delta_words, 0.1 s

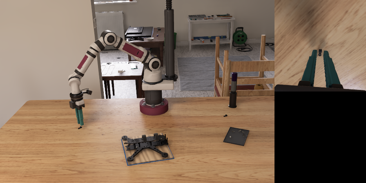R -355 796 1521, 0 100 0, 63 0 -77, 17. Camera 830, -2 38 92, 100 6 0

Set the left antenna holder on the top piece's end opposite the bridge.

R down 1 tipaway 0
